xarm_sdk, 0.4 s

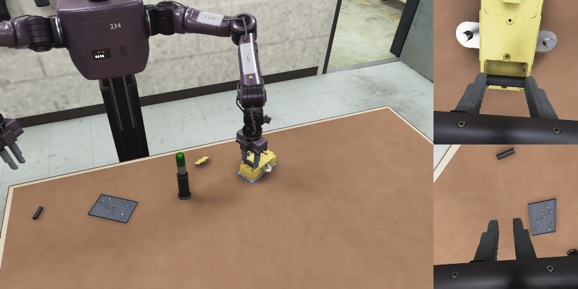R 488 -329 1033, 11 13 -98, -76 65 0, 18. L 510 412 839, -1 0 -100, 90 43 -1, 48. Base. Camera 1380 7 1736, -72 23 -65, 31 95 -1
right.set_servo_cartesian([487.7, -328.6, 1032.7, 179.8, 10.0, -130.3])
right.set_gripper_position(138)
left.set_servo_cartesian([509.5, 411.5, 839.5, -179.6, -0.4, 115.6])
left.set_gripper_position(371)
base.move(0.0, 0.0, 0.0)

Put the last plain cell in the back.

right.set_servo_cartesian([487.8, -328.7, 1032.6, 179.8, 10.0, -130.3])
left.set_servo_cartesian([508.6, 412.3, 825.1, -179.7, -0.4, 115.7])
left.set_gripper_position(313)
base.move(0.1, 0.0, 0.0)
